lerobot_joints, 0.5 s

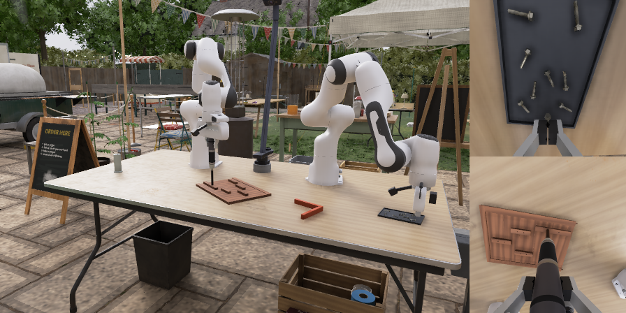R joints 4 -6 34 144 6 41 56, 418 -79 213, 0 0 -100, -37 -93 0, 30. L joints -25 34 -23 126 31 26 14, 394 785 29, 0 0 -100, -100 4 0, 2. Camera 1811 738 511, -87 -44 -21, -45 89 0
{"right_j1.pos": 4.3, "right_j2.pos": -6.3, "right_j3.pos": 34.1, "right_j4.pos": 144.3, "right_j5.pos": 5.6, "right_j6.pos": 41.1, "right_j7.pos": 56.1, "right_grip.pos": 37, "left_j1.pos": -25.2, "left_j2.pos": 34.4, "left_j3.pos": -23.4, "left_j4.pos": 125.6, "left_j5.pos": 30.8, "left_j6.pos": 25.8, "left_j7.pos": 14.4, "left_grip.pos": 2}

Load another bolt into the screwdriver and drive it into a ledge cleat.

{"right_j1.pos": 4.3, "right_j2.pos": -6.1, "right_j3.pos": 34.2, "right_j4.pos": 144.8, "right_j5.pos": 5.6, "right_j6.pos": 40.3, "right_j7.pos": 56.1, "right_grip.pos": 0, "left_j1.pos": -24.6, "left_j2.pos": 33.5, "left_j3.pos": -24.2, "left_j4.pos": 125.8, "left_j5.pos": 30.1, "left_j6.pos": 26.5, "left_j7.pos": 15.0, "left_grip.pos": 0}
